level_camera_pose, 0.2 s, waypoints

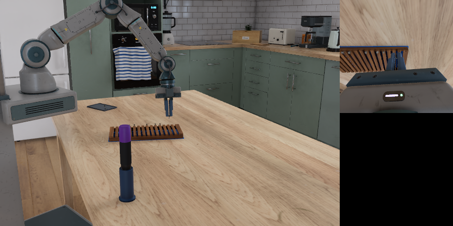R -5 441 1582, 5 97 -22, 98 0 21, 6. Base. Camera 513, 0 27 96, 100 0 0
R499610646505597478598500521006 B500500500

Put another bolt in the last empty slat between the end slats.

R502613642504597474599499513000
